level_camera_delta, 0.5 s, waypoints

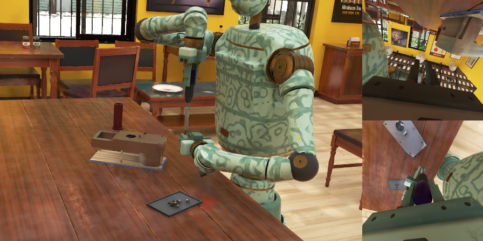R 59 335 1595, 0 100 0, 54 0 84, 35. L 63 532 1583, -32 0 95, -95 0 -32, 18. Base. Camera 1423, 2 29 96, 100 -8 0

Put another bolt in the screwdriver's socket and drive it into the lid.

R473473501499532500490 L512500454496499483500
